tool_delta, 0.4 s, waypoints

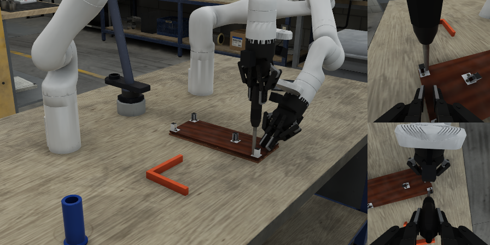R 197 376 1111, 2 100 0, 62 -1 -78, 28. L 247 531 1151, -57 72 -41, -59 0 81, 16. Camera 571, 0 38 92, 100 -1 0

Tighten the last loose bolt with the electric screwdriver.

R499502499501501500472 L499500501500500500500
